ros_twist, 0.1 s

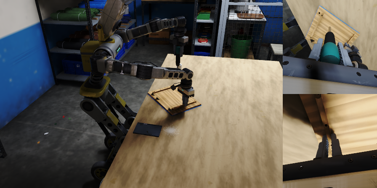R 562 -148 30, 1 0 -100, -61 79 -1, 9. L 501 34 291, 0 0 -100, 83 -56 0, 36. Base. Camera 542 -1481 888, -16 84 -51, 98 17 -4

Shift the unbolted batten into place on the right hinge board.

right_twist: {linear: {x: 0.009, y: 0.002, z: -0.009}, angular: {x: 0.00, y: 0.00, z: 0.00}}
right_gripper: {position: 0.005}
left_twist: {linear: {x: 0.000, y: 0.000, z: 0.000}, angular: {x: 0.00, y: 0.00, z: 0.00}}
left_gripper: {position: 0.026}
cmd_vel: {linear: {x: 0.000, y: 0.000}, angular: {z: 0.00}}
